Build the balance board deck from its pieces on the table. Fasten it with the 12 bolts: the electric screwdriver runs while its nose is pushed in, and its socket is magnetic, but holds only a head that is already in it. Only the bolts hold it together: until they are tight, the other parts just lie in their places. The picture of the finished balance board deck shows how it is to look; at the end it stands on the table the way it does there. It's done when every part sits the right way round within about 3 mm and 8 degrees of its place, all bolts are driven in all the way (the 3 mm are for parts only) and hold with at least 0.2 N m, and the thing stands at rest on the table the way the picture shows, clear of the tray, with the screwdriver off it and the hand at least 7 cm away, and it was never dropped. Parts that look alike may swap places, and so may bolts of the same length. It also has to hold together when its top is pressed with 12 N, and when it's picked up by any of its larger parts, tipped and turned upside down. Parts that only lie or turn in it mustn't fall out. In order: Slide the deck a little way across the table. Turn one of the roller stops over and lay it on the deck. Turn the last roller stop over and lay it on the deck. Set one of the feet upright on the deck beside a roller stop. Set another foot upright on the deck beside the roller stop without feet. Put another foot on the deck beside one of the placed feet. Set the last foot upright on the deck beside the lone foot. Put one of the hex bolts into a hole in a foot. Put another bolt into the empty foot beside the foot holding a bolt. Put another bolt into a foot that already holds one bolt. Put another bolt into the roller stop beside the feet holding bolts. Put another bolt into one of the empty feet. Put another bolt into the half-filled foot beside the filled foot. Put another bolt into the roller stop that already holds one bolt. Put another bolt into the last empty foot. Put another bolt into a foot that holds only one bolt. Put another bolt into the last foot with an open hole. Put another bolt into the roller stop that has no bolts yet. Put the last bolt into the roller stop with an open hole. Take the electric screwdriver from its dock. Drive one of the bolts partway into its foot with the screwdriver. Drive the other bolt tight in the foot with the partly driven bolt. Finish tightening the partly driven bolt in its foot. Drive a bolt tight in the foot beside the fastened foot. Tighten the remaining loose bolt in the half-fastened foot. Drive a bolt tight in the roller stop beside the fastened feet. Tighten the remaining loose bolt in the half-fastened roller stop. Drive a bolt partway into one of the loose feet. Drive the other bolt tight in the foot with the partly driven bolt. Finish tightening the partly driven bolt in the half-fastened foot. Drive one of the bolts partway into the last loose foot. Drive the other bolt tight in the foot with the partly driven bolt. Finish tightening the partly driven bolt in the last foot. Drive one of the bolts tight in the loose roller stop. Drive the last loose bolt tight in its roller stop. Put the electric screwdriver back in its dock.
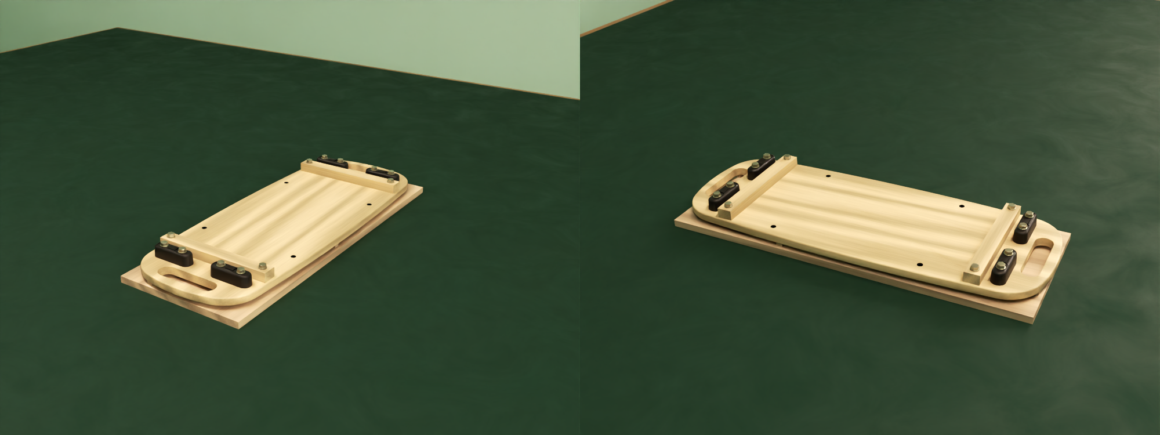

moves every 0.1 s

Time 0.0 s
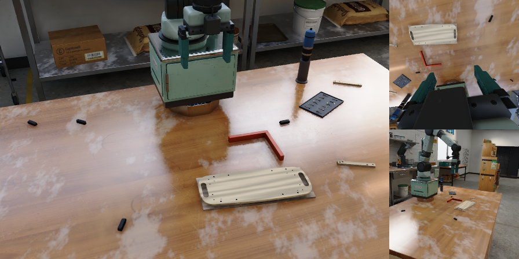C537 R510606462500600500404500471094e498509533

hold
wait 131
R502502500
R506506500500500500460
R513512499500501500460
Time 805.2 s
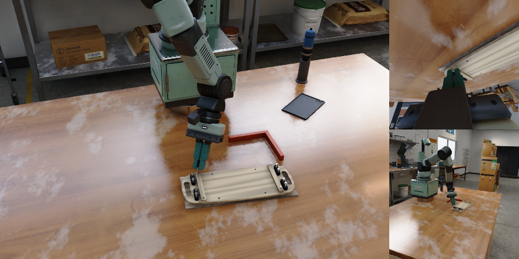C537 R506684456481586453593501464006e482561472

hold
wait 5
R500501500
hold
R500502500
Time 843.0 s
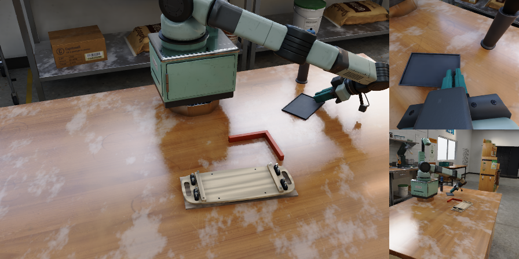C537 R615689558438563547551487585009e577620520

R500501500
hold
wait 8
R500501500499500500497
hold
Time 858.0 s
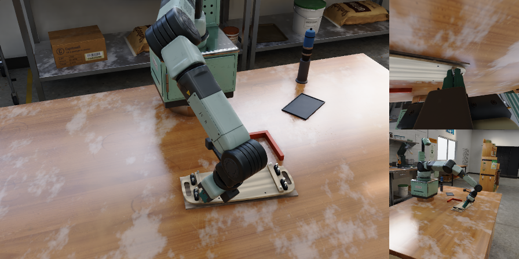C537 R511684429468586540422501437006e491590464

hold
hold
Re497502500
R501500500
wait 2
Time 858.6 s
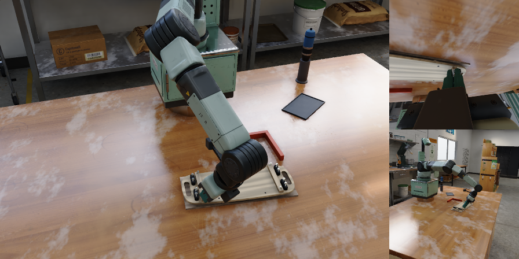C537 R511684429468586540422501437006e490590464

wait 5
R500501500
R500502500
R500502500
R500502500
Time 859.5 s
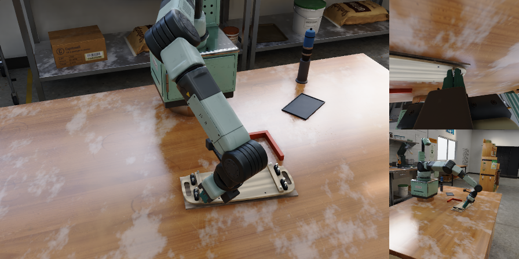C537 R511685429468586540422501437006e490591464

R500502500
hold
hold
hold
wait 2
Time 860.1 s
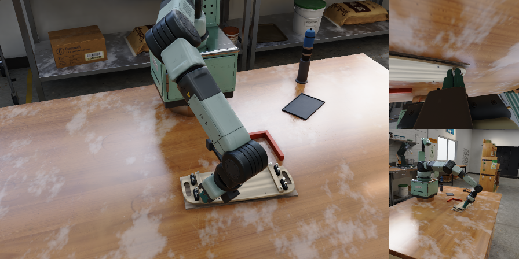C537 R511685429468586540422501437006e491591464

hold
hold
hold
hold
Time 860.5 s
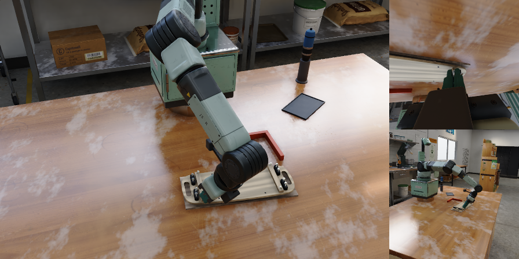C537 R511685429468586540422501437006e491591464

hold
hold
hold
hold
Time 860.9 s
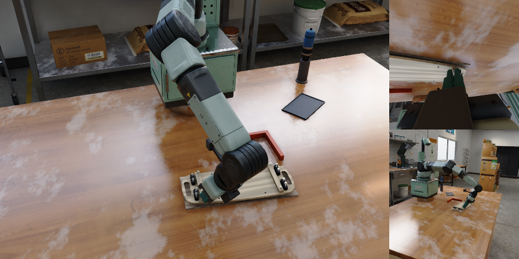C537 R511685429468586540422501437006e491591464

hold
hold
hold
hold
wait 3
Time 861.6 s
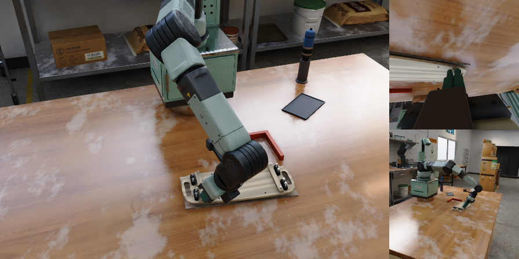C537 R511685429468586540422501437006e491591464

hold
hold
R500500501
R500498501
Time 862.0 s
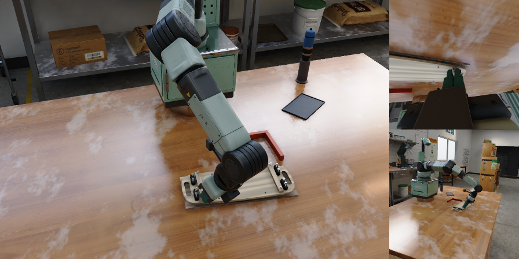C537 R511685429468586540422501437006e491591464

hold
hold
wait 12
R500501500
R500502500
